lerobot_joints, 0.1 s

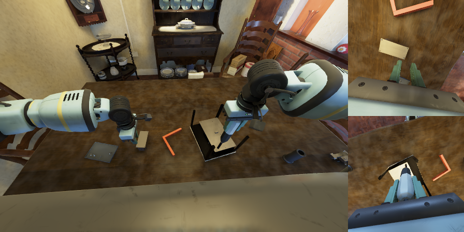R joints 100 57 -77 127 -90 97 -110, 378 -239 267, 1 0 -100, 1 100 0, 33. L joints 103 39 -105 110 81 -75 163, 429 163 134, 0 0 -100, -100 0 0, 24. Torso joints 476. Base. Camera 143 -5 632, 64 -4 -77, -6 -100 0
{"right_j1.pos": 99.5, "right_j2.pos": 56.7, "right_j3.pos": -77.4, "right_j4.pos": 127.0, "right_j5.pos": -90.2, "right_j6.pos": 97.2, "right_j7.pos": -110.0, "right_grip.pos": 30, "left_j1.pos": 102.8, "left_j2.pos": 38.5, "left_j3.pos": -104.8, "left_j4.pos": 109.7, "left_j5.pos": 80.7, "left_j6.pos": -74.7, "left_j7.pos": 163.0, "left_grip.pos": 22, "t1.pos": 475.5, "forward.pos": 0.0, "left.pos": 0.0, "turn_left.pos": 0.0}

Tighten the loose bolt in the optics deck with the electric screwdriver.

{"right_j1.pos": 99.1, "right_j2.pos": 56.8, "right_j3.pos": -77.6, "right_j4.pos": 127.0, "right_j5.pos": -90.6, "right_j6.pos": 96.8, "right_j7.pos": -110.1, "right_grip.pos": 20, "left_j1.pos": 102.8, "left_j2.pos": 38.5, "left_j3.pos": -104.8, "left_j4.pos": 109.7, "left_j5.pos": 80.7, "left_j6.pos": -74.6, "left_j7.pos": 163.0, "left_grip.pos": 22, "t1.pos": 475.6, "forward.pos": 0.0, "left.pos": -0.2, "turn_left.pos": 0.0}
